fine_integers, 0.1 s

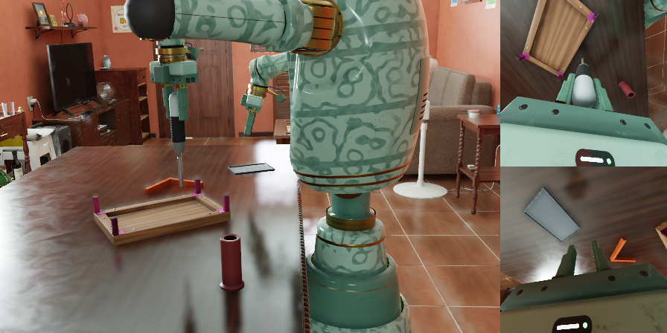R 404 -330 162, 24 7 -97, -25 97 1, 29. L 372 210 301, -1 -2 -100, -94 34 0, 32. Base. Camera -207 1253 483, 35 -90 -26, -94 -35 -3
40369,-33021,16193,-3643,28639,616,2949,37187,21029,30096,17965,-25497,176,3221,0,0,0

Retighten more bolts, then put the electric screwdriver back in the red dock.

40358,-32945,16230,-3646,28640,607,2949,37172,21125,30183,17970,-25493,200,2258,1,98,513
